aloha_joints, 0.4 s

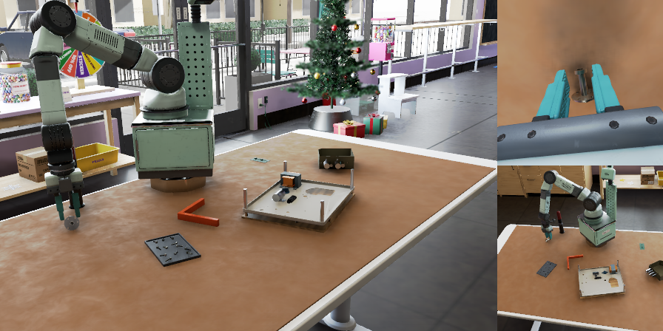R joints 59 57 25 116 -64 21 -4, 328 -278 35, 2 2 -100, -37 93 1, 32. Camera 1654 178 572, -95 4 -30, 5 100 -2
[1.023, 0.991, 0.432, 2.030, -1.112, 0.371, -0.068, 0.34]

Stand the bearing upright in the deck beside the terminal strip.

[0.998, 1.034, 0.405, 2.010, -1.174, 0.347, -0.007, 0.34]
